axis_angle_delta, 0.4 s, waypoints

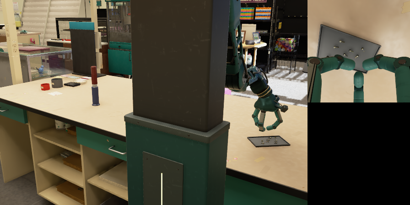R 533 -25 59, -1 0 -100, -53 85 0, 17, tips 0 -16 136, 14 8 136, -15 9 136. Base. Camera -713 -377 543, 77 57 -28, 60 -80 -1

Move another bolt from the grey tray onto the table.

position: 1.4 -1.5 -0.6; rotation: 0.05 -0.05 1.00 6.0; gripper: 1.7; thumb: 0.0 0.0 -0.1; index: 0.0 0.0 0.0; middle: 0.0 0.0 -0.1
base: 0.0 0.0 0.0
